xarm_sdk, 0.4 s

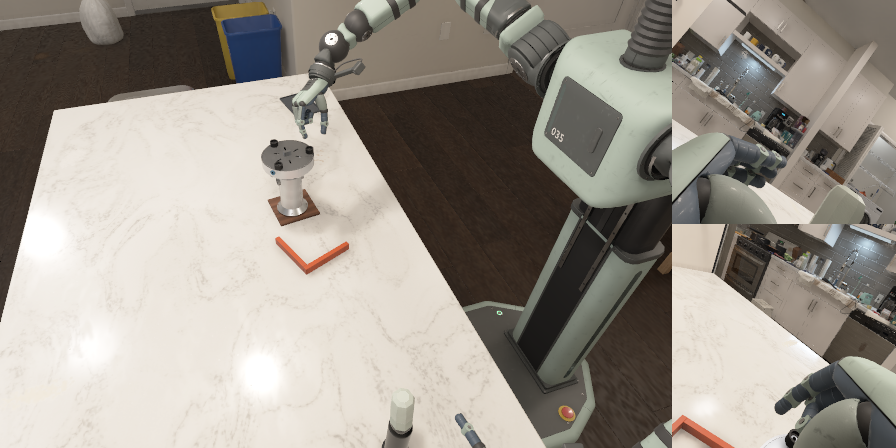R 529 -330 1027, 1 45 -89, 93 32 17, 23, tips 13 14 104, 13 64 106, 6 36 62, -8 34 55. L 530 345 937, 38 -92 9, -90 -39 -21, 81, tips 13 9 104, 18 -86 105, 4 -88 105, -10 -88 102. Base. Camera 743 543 1613, -21 -68 -70, -96 30 -1
right.set_servo_cartesian([528.9, -330.1, 1027.0, 169.3, -24.7, 113.7])
right.set_gripper_position(247)
right.move_thumb(12.7, 14.2, 104.5)
right.move_index(12.6, 64.1, 105.8)
right.move_middle(5.6, 36.3, 61.9)
right.move_ring(-8.0, 34.1, 55.4)
left.set_servo_cartesian([529.7, 345.4, 937.4, -66.5, -76.9, 179.3])
left.set_gripper_position(850)
left.move_thumb(12.8, 9.1, 103.7)
left.move_index(17.5, -86.0, 105.3)
left.move_middle(3.5, -87.7, 105.4)
left.move_ring(-10.3, -87.9, 102.5)
base.move(0.0, 0.0, 0.0)

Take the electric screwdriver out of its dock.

right.set_servo_cartesian([529.2, -330.2, 1026.9, 169.2, -24.7, 113.7])
right.set_gripper_position(250)
right.move_thumb(12.7, 13.9, 104.5)
right.move_index(12.6, 63.4, 105.8)
right.move_middle(5.6, 36.4, 61.6)
right.move_ring(-8.0, 34.1, 55.5)
left.set_servo_cartesian([541.8, 326.0, 931.3, -48.4, -76.5, 167.6])
left.move_thumb(13.1, 9.8, 103.2)
left.move_index(17.6, -88.1, 105.2)
left.move_middle(3.5, -87.5, 105.4)
base.move(-0.1, 0.0, 0.0)
